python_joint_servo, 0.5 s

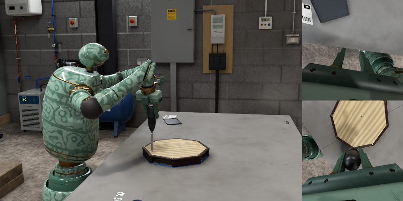R joints 108 77 -66 115 149 -121 23, 462 -342 989, 13 24 -96, 87 -49 0, 36. L joints 99 66 -64 115 150 -140 83, 468 330 939, 0 0 -100, -34 -94 0, 40. Torso joints 183. Base. Camera 417 -1952 1373, 3 98 -19, 100 -3 -2
right.servo_j([1.885, 1.346, -1.158, 2.008, 2.594, -2.113, 0.405])
right.gripper.move(0.036)
left.servo_j([1.727, 1.158, -1.119, 2.011, 2.615, -2.444, 1.453])
left.gripper.move(0.040)
torso.move(0.183)
base.move(0.000, 0.000, 0.000)

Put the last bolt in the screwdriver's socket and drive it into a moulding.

right.servo_j([1.891, 1.343, -1.156, 2.008, 2.601, -2.120, 0.414])
right.gripper.move(0.026)
left.servo_j([1.726, 1.158, -1.119, 2.012, 2.614, -2.443, 1.452])
